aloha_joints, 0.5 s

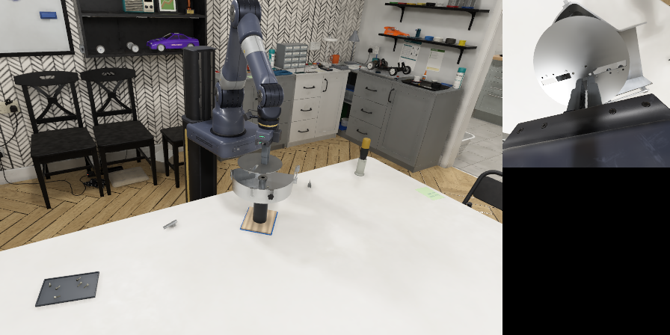R joints 21 32 93 0 56 -50, 456 -153 267, -1 0 -100, -48 88 0, 7. Torso joints 586. Base. Camera 1180 -896 776, -65 61 -46, 66 75 5
[0.369, 0.555, 1.618, 0.003, 0.979, -0.866, 0.07, 0.586, 0.000, 0.000, 0.000]

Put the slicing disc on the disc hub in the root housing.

[0.320, 0.654, 1.672, -0.003, 0.825, -0.931, 0.00, 0.586, 0.000, 0.000, 0.000]
